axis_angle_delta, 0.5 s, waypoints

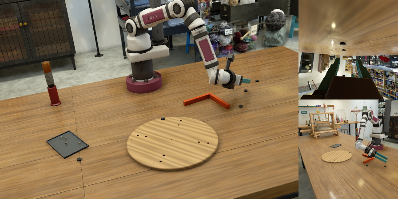R 251 372 53, -54 74 -41, -82 -57 5, 42. Camera 1395 -280 634, -88 19 -45, 25 96 -10

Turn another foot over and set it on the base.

position: -4.6 9.6 -1.8; rotation: -0.27 -0.72 0.65 6.2
